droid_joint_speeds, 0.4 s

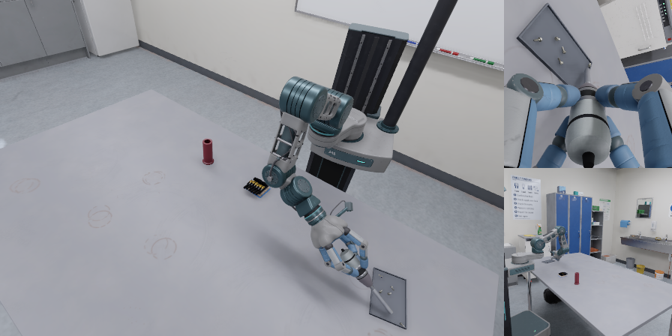R joints 24 -10 55 119 -62 -3 -13, 601 141 87, 32 84 -45, 93 -18 32, 29, tips 0 -24 155, 24 0 155, 0 24 154, -24 0 155. Torso joints 573. Base. Camera 1090 -16 785, -70 -24 -67, -39 92 7

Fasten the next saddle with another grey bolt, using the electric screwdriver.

[-0.04, 0.00, 0.03, -0.03, 0.01, -0.03, 0.02, 0.91, 0.000, 0.000, 0.000, 0.000, 0.000, 0.000, 0.000, 0.000, 0.002, 0.000, 0.000, 0.000, 0.000, 0.000, 0.000, 0.000]
